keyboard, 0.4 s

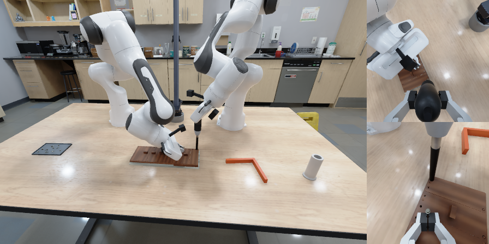R -17 496 676, 74 64 20, 26 0 -97, 2. L 64 335 687, -47 84 27, 50 0 87, 33. Camera 532, -1 46 89, 100 1 0

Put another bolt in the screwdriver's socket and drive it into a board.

R> x1 L> d1 r18 x32
